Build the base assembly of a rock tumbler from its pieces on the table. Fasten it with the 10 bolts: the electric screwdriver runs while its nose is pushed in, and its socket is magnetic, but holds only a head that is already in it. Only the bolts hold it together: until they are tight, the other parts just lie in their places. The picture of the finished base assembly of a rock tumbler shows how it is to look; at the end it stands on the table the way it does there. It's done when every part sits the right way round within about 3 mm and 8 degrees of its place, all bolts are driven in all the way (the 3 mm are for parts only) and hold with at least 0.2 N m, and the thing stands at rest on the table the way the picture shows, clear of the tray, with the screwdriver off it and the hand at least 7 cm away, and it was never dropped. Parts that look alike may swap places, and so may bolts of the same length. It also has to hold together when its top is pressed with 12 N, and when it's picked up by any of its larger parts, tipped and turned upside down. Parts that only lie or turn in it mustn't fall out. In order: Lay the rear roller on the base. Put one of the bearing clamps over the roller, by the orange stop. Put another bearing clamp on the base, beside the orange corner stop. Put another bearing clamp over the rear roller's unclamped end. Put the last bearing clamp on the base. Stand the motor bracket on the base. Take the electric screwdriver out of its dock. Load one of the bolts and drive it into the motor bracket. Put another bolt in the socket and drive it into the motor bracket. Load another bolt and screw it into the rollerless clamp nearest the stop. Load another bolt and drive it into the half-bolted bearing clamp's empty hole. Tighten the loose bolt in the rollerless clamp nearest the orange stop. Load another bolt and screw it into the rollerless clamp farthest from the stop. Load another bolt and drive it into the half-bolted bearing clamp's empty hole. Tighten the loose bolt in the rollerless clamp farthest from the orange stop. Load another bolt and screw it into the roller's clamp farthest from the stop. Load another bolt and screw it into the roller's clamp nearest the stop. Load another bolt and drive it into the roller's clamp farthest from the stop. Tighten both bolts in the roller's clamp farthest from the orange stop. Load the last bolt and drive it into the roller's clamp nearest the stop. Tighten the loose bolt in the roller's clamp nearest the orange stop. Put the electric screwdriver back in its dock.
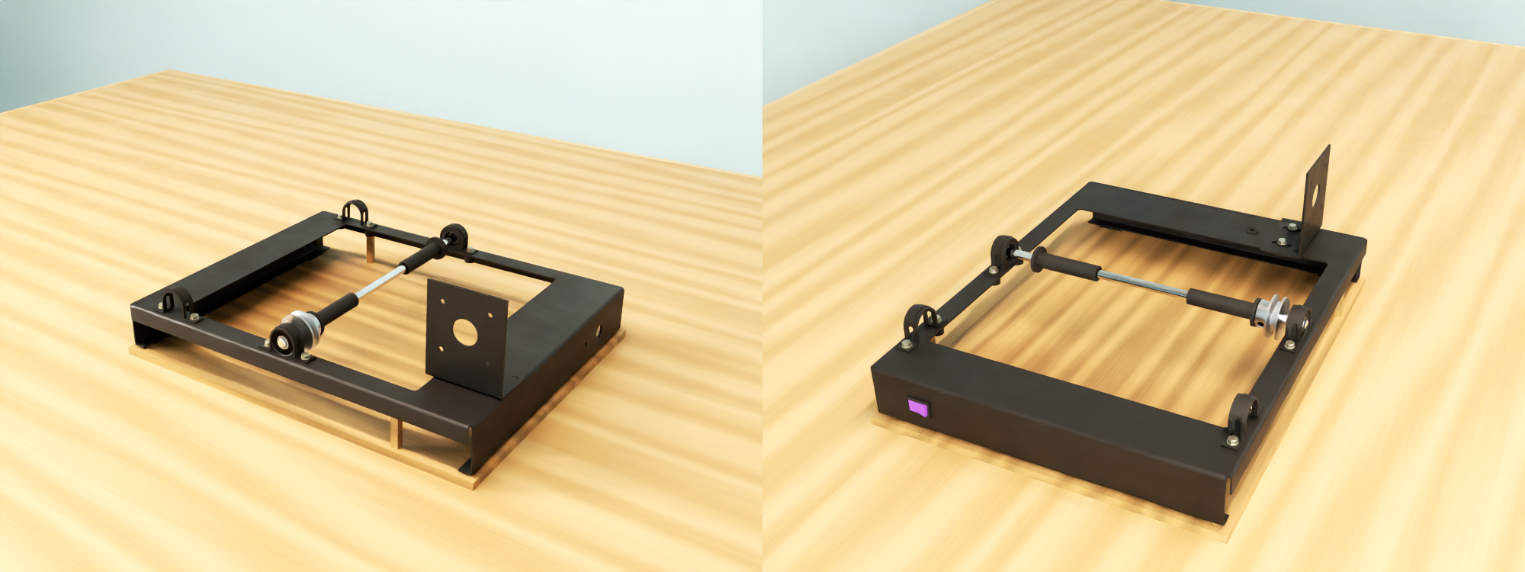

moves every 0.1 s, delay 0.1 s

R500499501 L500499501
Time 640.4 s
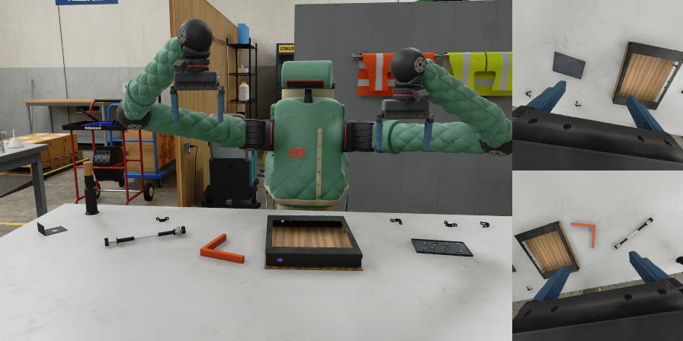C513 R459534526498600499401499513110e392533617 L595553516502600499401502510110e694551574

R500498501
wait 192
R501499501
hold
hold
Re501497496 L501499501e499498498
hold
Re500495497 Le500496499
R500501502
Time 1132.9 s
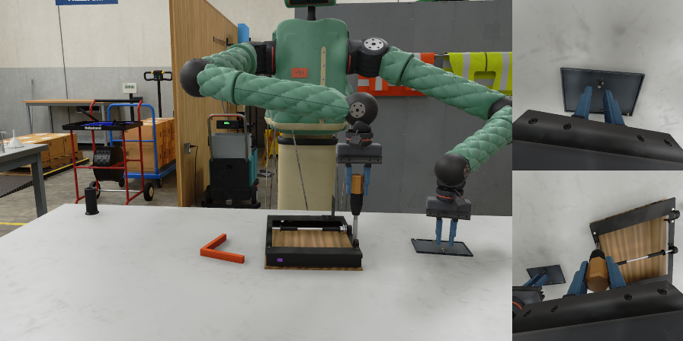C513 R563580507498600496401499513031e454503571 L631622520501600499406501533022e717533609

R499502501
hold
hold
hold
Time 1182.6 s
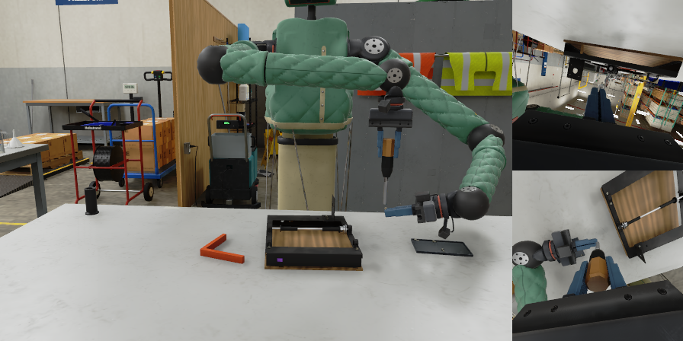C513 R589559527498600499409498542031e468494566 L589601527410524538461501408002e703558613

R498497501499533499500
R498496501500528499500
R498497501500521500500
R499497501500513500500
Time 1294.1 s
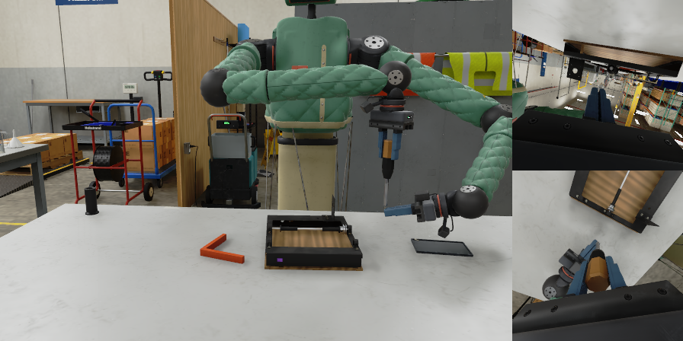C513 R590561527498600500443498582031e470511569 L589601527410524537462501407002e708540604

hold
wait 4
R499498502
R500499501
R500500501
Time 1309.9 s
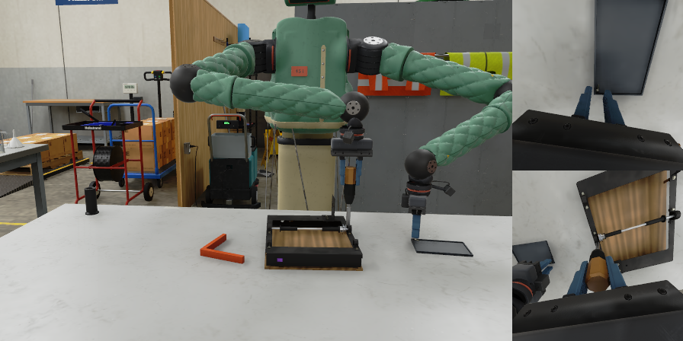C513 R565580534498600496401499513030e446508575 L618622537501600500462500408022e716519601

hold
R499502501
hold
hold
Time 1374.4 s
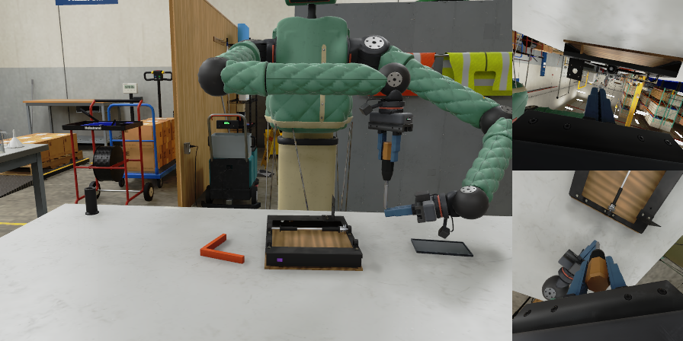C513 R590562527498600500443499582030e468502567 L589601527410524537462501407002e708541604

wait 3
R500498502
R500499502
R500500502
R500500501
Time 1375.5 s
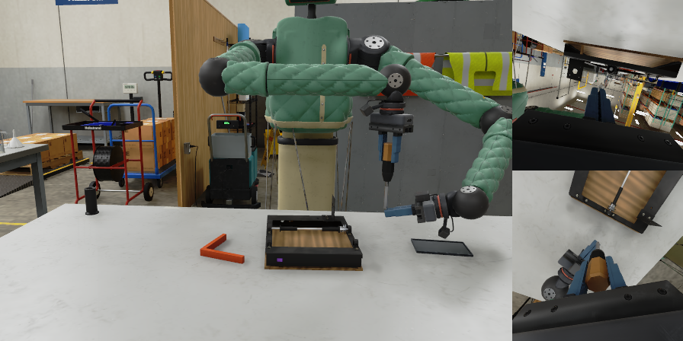C513 R590562528498600499443499582030e469503567 L589601527410524537462501408002e708541604

R496499501
R497500500
R499499500
R500499499
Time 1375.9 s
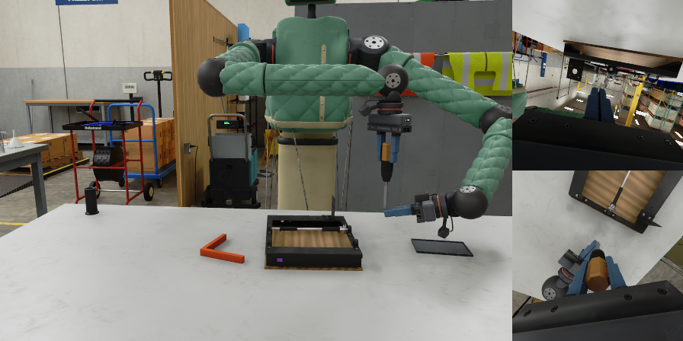C513 R589562527499600500443499582030e468503568 L589601527410524537462501407002e708541604

R501499500
R501499501
R500499503
R499499504
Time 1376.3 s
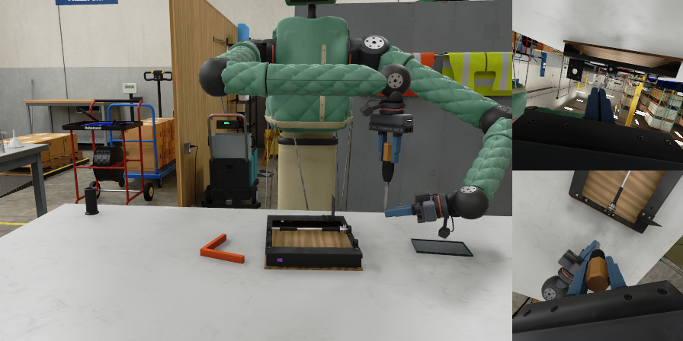C513 R590562527498600500443499582030e469503567 L589601527410524537462501407002e708541604

hold
R498499502 L499497501
R498499501
R498499501
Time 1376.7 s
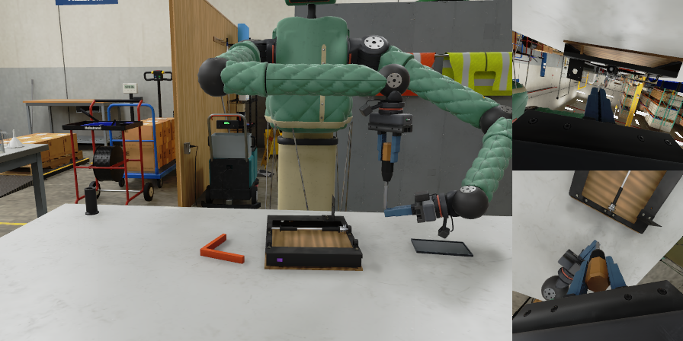C513 R590562528499600500443499582030e468503567 L589601527410524537462501407002e708541604

R499499500
hold
R500499501
hold
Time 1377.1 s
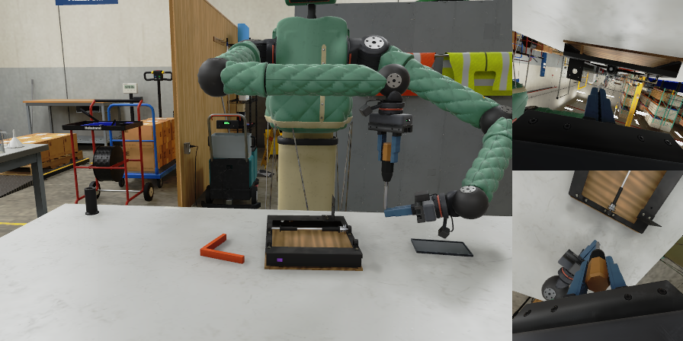C513 R590562527499600500443499582030e468503567 L589601527410524537462501407002e708541604

hold
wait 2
R499499502
hold
hold
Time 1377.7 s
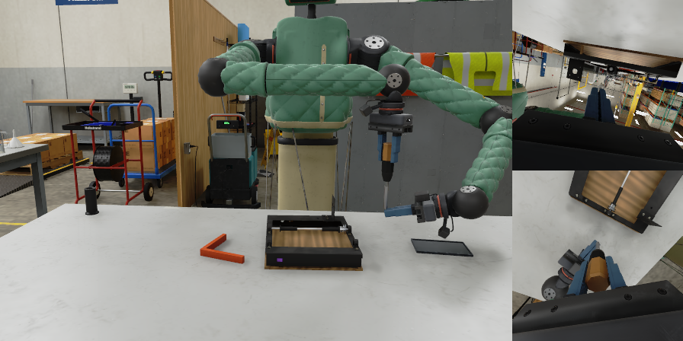C513 R590562527498600500443499582030e468503567 L589601527410524537462501407002e708541604

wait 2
R499499501500494500500
R499498501500485500500
R499498501500476500500
R499498501500468500500
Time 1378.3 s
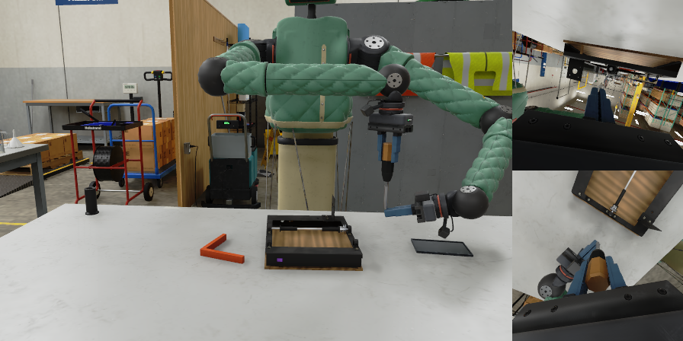C513 R590562527498600500432499573030e468502567 L589601527410524537462501407002e708541604

R499498501500463501500
R499499501500462501500
R499499501500463501500
R499499501500462500500
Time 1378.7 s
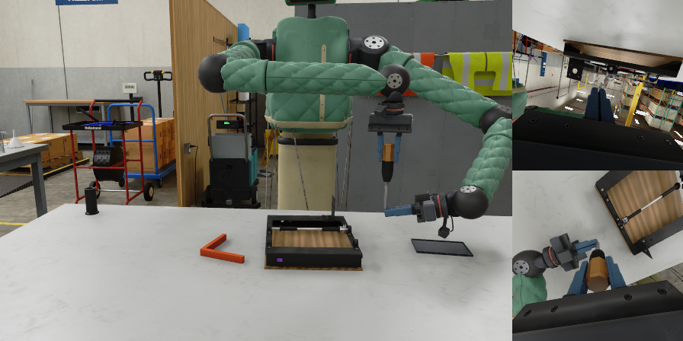C513 R590563528499600499404499528030e468499567 L589601527410524537462501407001e708541604

R499498501500462500500
R499499502500463501500
R499499502500462501500
R499499502500462501500
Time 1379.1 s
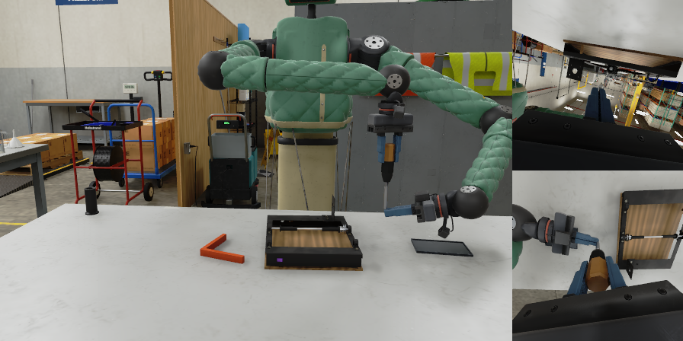C513 R589563528499600498406499466030e469497566 L589601527410524537462501407002e708541604

R499498501500464500500
R499498501500474500500
hold
R499498501500498501500
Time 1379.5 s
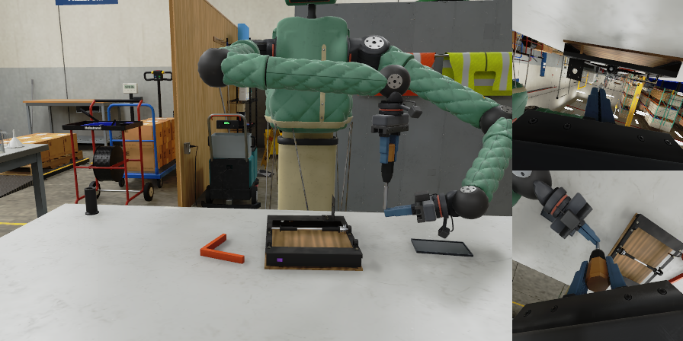C513 R589563528500600498424499435030e469496566 L589601527410524537462501407002e708541604

hold
Re507496498
L500498501500500500518
L499498501
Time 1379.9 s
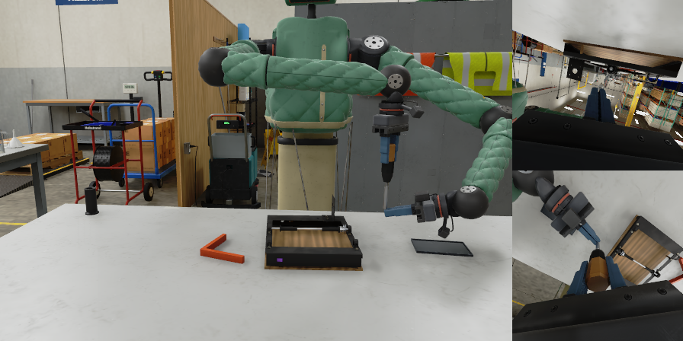C513 R589563528500600498424499435030e469494566 L589601527410524537462501407002e708542604

hold
hold
R499498502
hold
hold
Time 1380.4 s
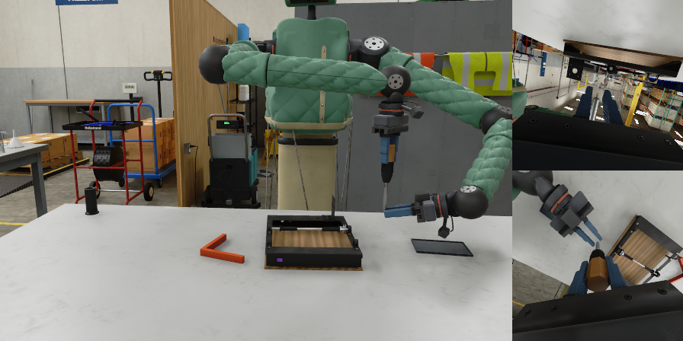C513 R588563528499600498424498435030e469494566 L589601527410524537462501407020e708542604

hold
R499497501
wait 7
R499496501 L501498501
R498487502 L509495498
R494479503499502500500 L517492495499500498500e499492496
R478481504499507500500 L520485496496500489500
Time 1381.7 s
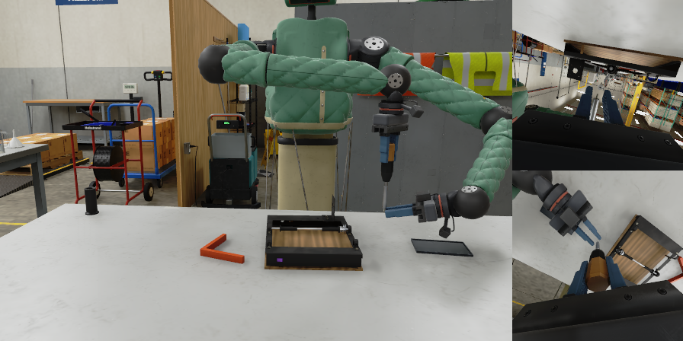C513 R588560528499600498424498435030e468491566 L592600526410524537462502407020e710540605

R461488506500511500500 L519478499492500480500
R448495507500513499500 L515474501490500474500
R445496507500514499500 L512474503490500473520
R445498506500514500500 L512481502492500478500
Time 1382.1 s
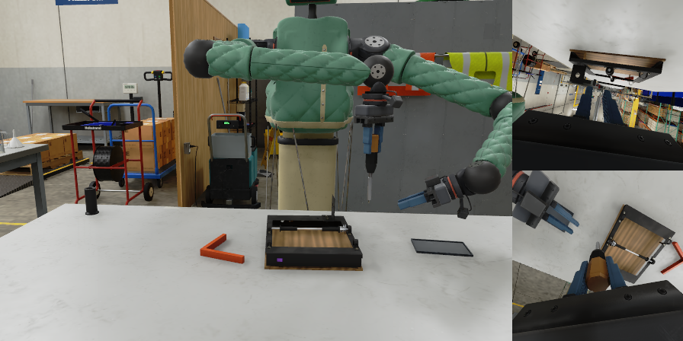C513 R572556530500600497415498448030e449490571 L600592525421553532463501407020e718522605

R446499506500514501500 L513490502494500483540
R448500505500514500500 L514499503495500486500
R447500505500515500500 L516503504495501486500
R446499506500515500500 L515506504495501487500
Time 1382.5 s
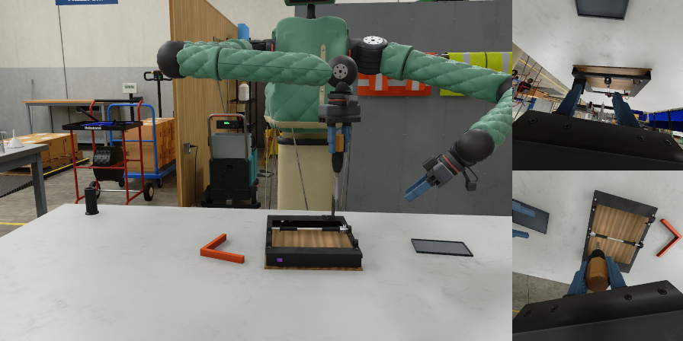C513 R549557532499600497406498467030e430490580 L606589525437574526464501407060e721514605

R446498506499514500500 L511505504495500489500e499492494
R447498506499514500500 L506503503497500493500
R451500506500513500500 L502499502
R459504504500511500500e475502519
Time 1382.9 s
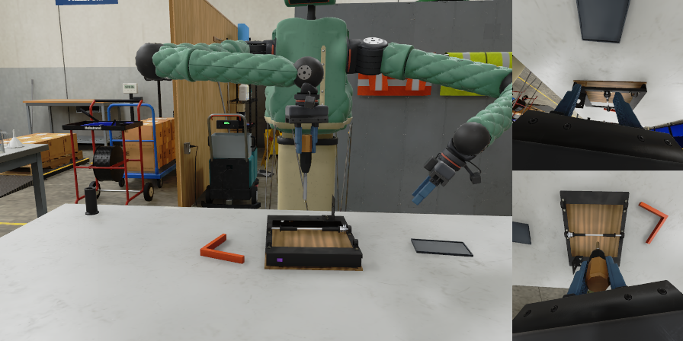C513 R527557535498600496401498488030e412491592 L611591526448582522463501407060e722511605

R468510503500509500500
R476515502500509500500
R480519503500508500500
R482519503500508500500
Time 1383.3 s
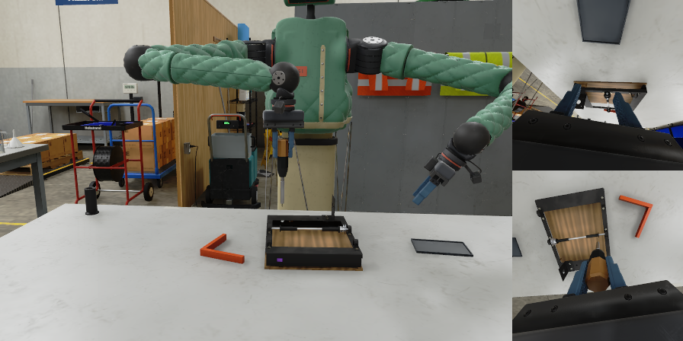C513 R515563536498600497400498502030e404493599 L611591526448582522463501407060e722511605

R482520504499507500500
R486516504499506500500
R490509503500504500500
R495504502
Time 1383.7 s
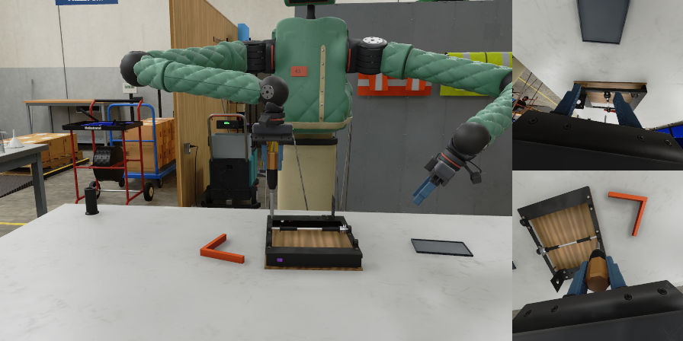C513 R509571537498600496401498512030e401497603 L611591526448582522463501407060e722511605

R498500501500501500500
hold
hold
hold
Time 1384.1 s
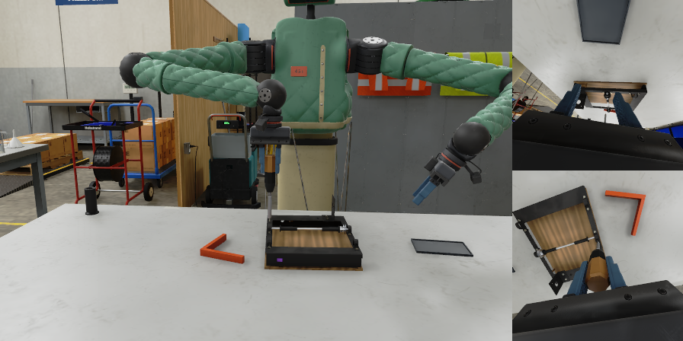C513 R508572537498600497401498513030e401497603 L611591526448582522463501407060e722511605

hold
hold
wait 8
R499501501
R500506501
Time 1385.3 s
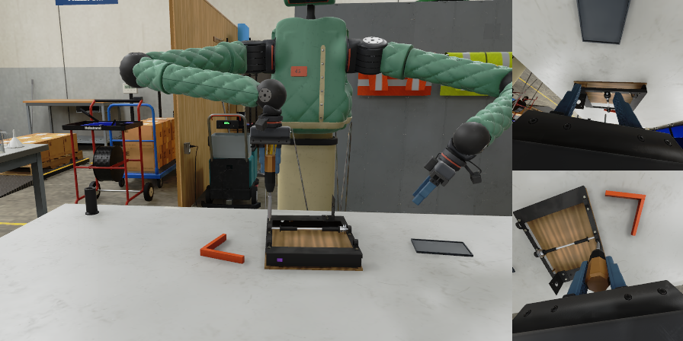C513 R508572537498600497401498513030e401497603 L611591526448582522463501407060e722511605

R500510502
R500510502
R500507501
hold
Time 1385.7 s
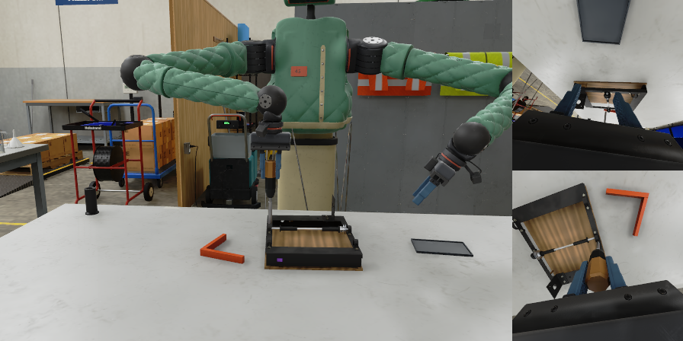C513 R508577537498600497401498513030e401500603 L611591526448582522463501407060e722511605

hold
hold
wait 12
R499500501
R499502501
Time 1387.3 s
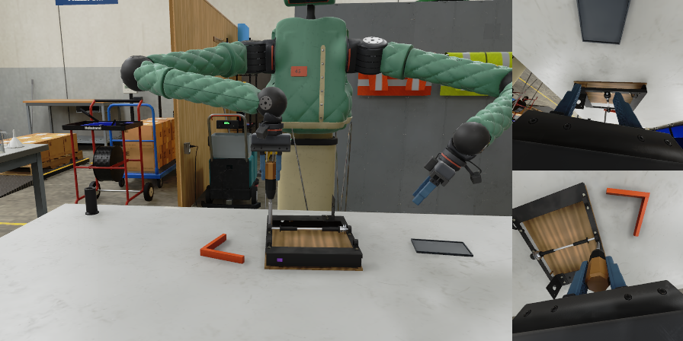C513 R508577537498600497401498513030e401500602 L611591526448582522463501407060e722511605

hold
R500500502
R499500502
hold
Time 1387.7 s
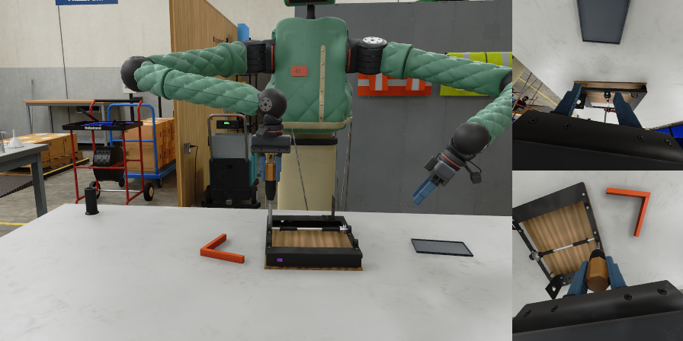C513 R508578537498600497401498513030e402500602 L611591526448582522463501407060e722511605

R498500502
R497500501
hold
R498500500
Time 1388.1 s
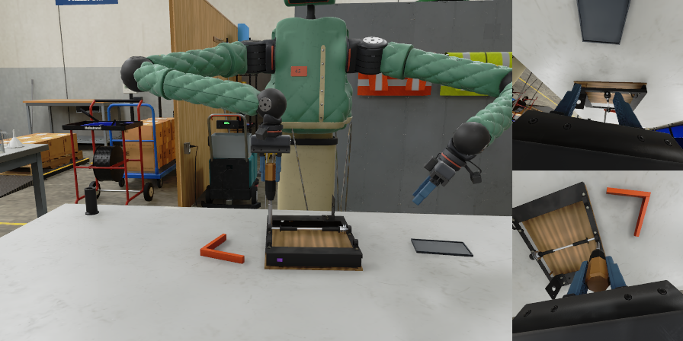C513 R508578537498600497401498513030e401500603 L611591526448582522463501407060e722511605

R500497499
R501497500
R501498501
R501500502
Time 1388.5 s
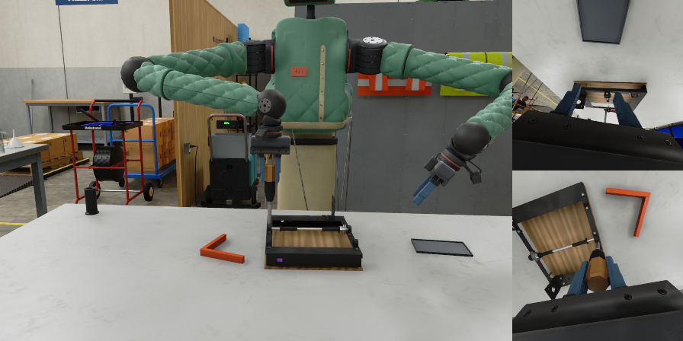C513 R508579537498600497401498513030e402501602 L611591526448582522463501407060e722511605

R500500502
R500500502
R499500502
R498500502
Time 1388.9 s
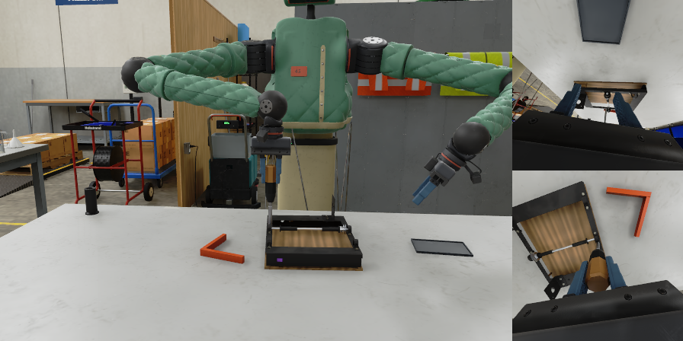C513 R508580537497600497401498513030e402501602 L611591526448582522463501407060e722511605

R498500502
R498500501
hold
R498500500
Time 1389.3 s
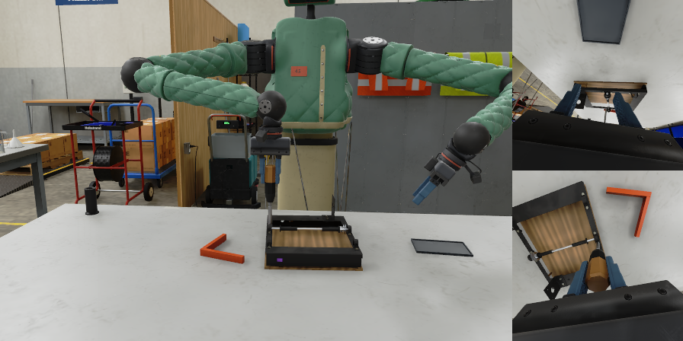C513 R508580537498600496401498513030e401501603 L611591526448582522463501407060e722511605

R499499500
R500500501
hold
hold
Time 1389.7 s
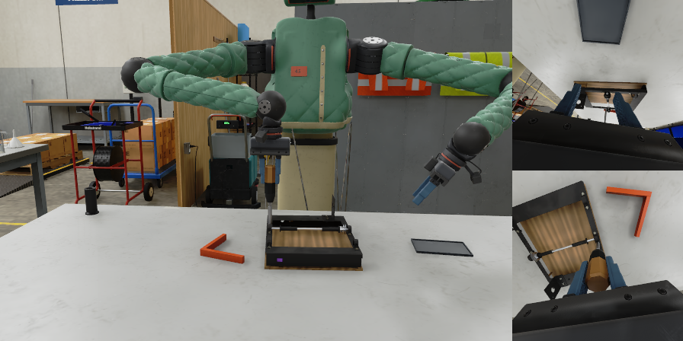C513 R508580537498600497401498513030e402501602 L611591526448582522463501407060e722511605

hold
hold
Re503538507
hold
R498502502
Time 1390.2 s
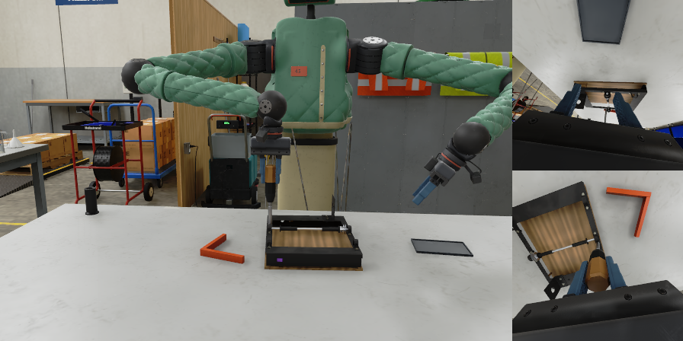C513 R508580537497600497401498513030e402510605 L611591526448582522463501407060e722510605

R499502501
hold
hold
hold
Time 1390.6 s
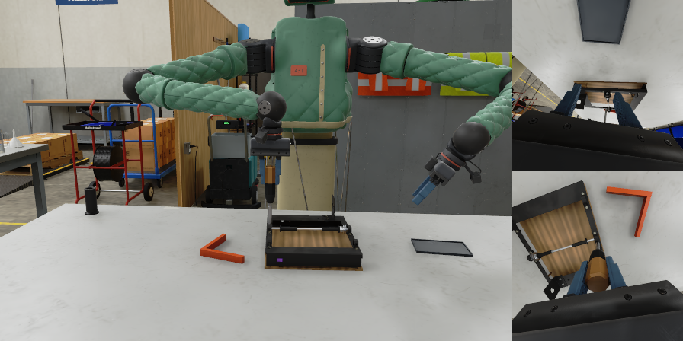C513 R508580537498600497401498513030e402510605 L611591526448582522463501407060e722510605

R499502501
hold
hold
R499502501
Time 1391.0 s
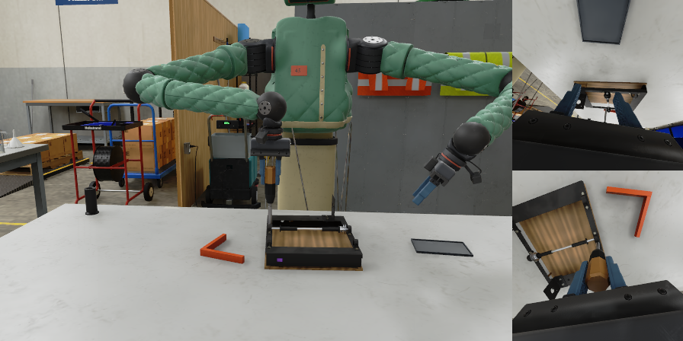C513 R508580537498600497401498513030e402510605 L611591526448582522463501407060e722510605

hold
hold
hold
hold
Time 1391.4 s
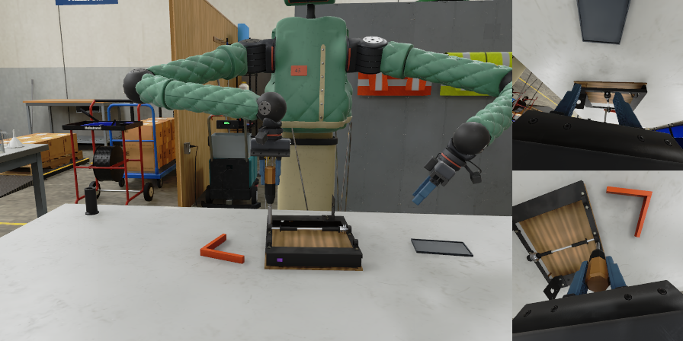C513 R508581537498600497401498513030e402510605 L611591526448582522463501407060e722510605

R499502502
hold
hold
R499502501
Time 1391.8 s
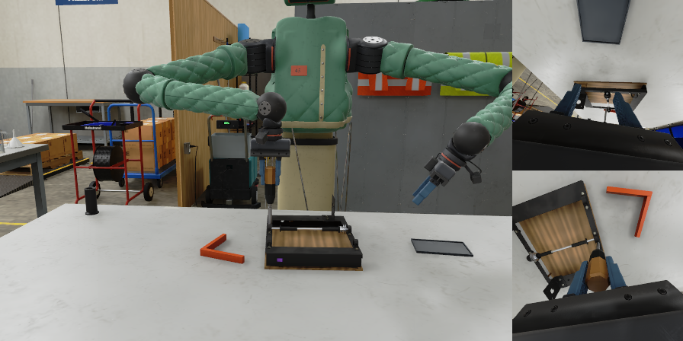C513 R508581537498600497401498513030e402510605 L611591526448582522463501407060e722510605

hold
hold
hold
hold
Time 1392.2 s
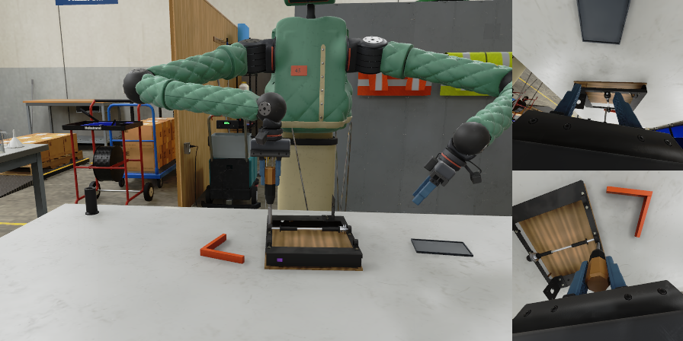C513 R508581537498600497401498513030e402510605 L611591526448582522463501407060e722510605

R499502501
hold
hold
R499502502
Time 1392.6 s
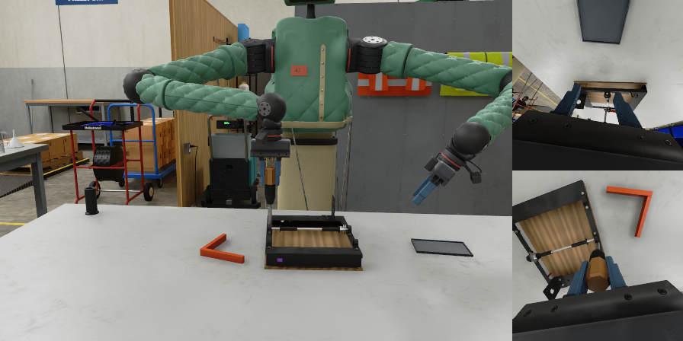C513 R508581537498600497401498513030e402511605 L611591526448582522463501407060e722510605

hold
R499502501
hold
R500502501
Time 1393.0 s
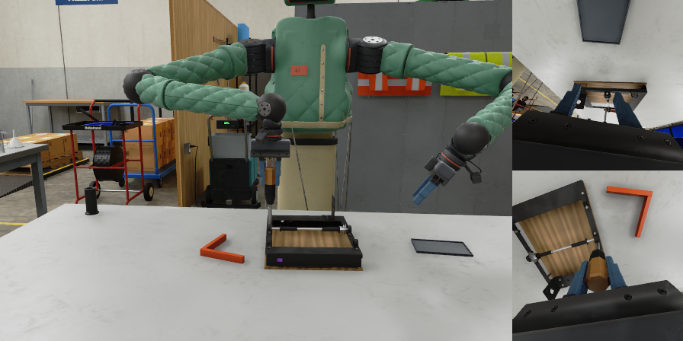C513 R508581537498600497401498513030e402511605 L611591526448582522463501407060e722510605

hold
hold
hold
hold
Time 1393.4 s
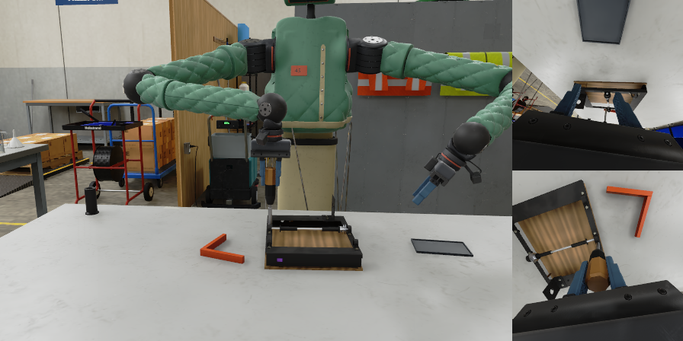C513 R508581537497600497401498513030e402511605 L611591526448582522463501407060e722510605

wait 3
Re504529505
hold
R499500502
R499494501
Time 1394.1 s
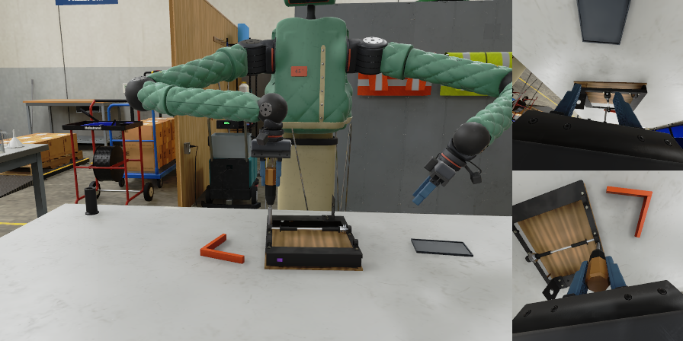C513 R508581537497600497401498512030e402517606 L611591526448582522463501407060e722511605

R499494502
R499492502
hold
hold
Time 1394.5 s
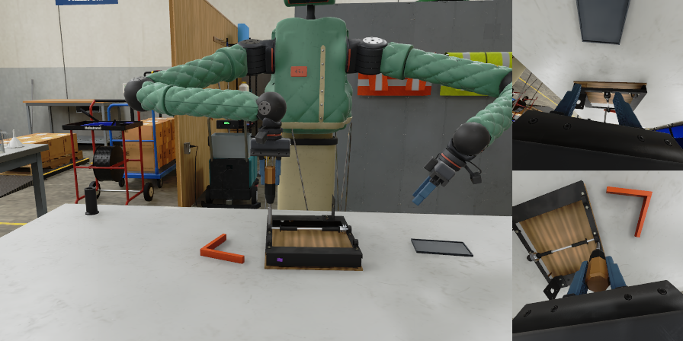C513 R508580537498600497401499513030e402516607 L611591526448582522463501407060e722511605

hold
R499496501
L499499501
hold
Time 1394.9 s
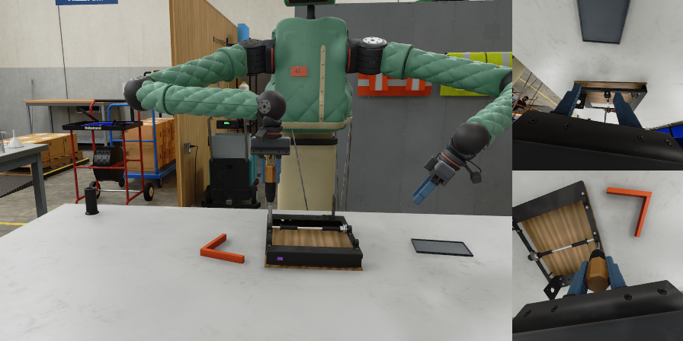C513 R508580537498600496401499513030e402516607 L611591526448582522463501407060e722511605

R500498501
R500501501
hold
R499500501
